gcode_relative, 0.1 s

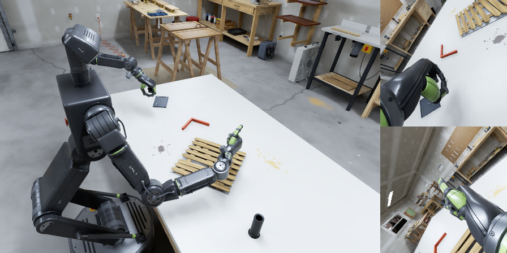R 586 -267 228, 25 96 11, 95 -26 15, 0, tips 67 94 79, 22 36 67, 6 32 58, -11 29 55, -27 36 68. L 402 291 172, 0 0 -100, -82 58 0, 0, tips 18 -39 106, 19 -52 108, 7 -44 69, -10 -41 61, -22 -40 56. Base. Camera -54 -1002 942, 41 70 -59, 88 -48 4

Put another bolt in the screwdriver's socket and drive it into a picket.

T1 G91 G1 X0.1 Y-0.5 Z-2.3 A0.0 B0.0 C0.0 S0.2
